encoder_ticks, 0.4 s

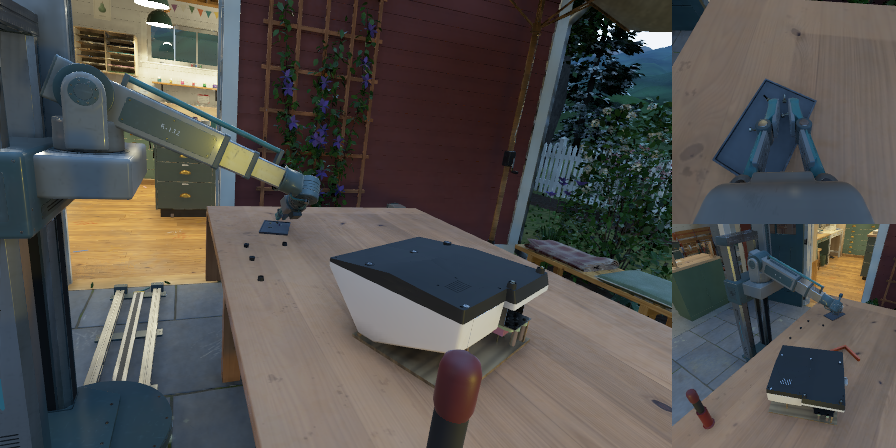R joints -7 68 72 75 56 -80 70, 573 254 802, -16 80 -58, 98 19 0, 12. Torso joints 668. Base. Camera 263 -1073 1163, 35 90 -26, 94 -34 10
1963,2824,72,75,2682,1134,2843,12,668,0,0,2048

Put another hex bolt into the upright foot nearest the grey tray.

1937,2806,72,75,2699,1174,2850,12,668,0,0,2048
